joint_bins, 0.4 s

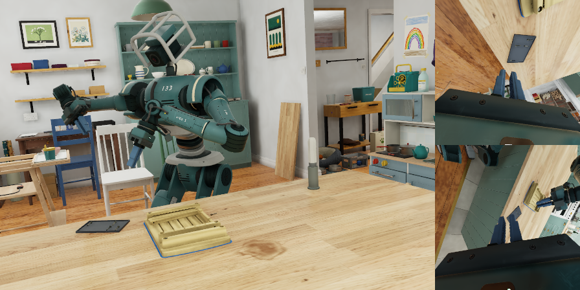R joints 81 70 -67 120 -60 73 -144, 375 -172 290, 1 64 -77, -23 75 62, 10. L joints 48 49 -46 131 55 -91 -1, 429 153 187, 45 -22 -86, 84 44 32, 11. Torso joints 371. Base. Camera 1298 1205 447, -78 -60 -16, -60 80 -8

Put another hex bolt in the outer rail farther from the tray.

128 128 128 128 128 128 128 23 139 116 81 124 68 122 75 25 128 128 128 128
